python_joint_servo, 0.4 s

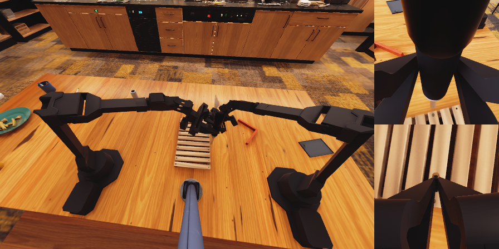R joints 48 19 99 35 51 106, 308 -58 79, -15 49 -86, 98 22 -5, 2. L joints 63 15 91 70 39 95, 211 -84 229, -22 -88 -43, -97 24 0, 29. Camera -87 8 659, 58 6 -81, 11 -99 0
right.servo_j([0.838, 0.327, 1.728, 0.613, 0.886, 1.857])
right.gripper.move(0.002)
left.servo_j([1.092, 0.264, 1.594, 1.215, 0.688, 1.660])
left.gripper.move(0.029)

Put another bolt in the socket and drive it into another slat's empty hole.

right.servo_j([0.754, 0.216, 1.998, 1.070, 1.039, 1.335])
right.gripper.move(0.000)
left.servo_j([1.090, 0.264, 1.516, 1.147, 0.722, 1.754])
left.gripper.move(0.025)
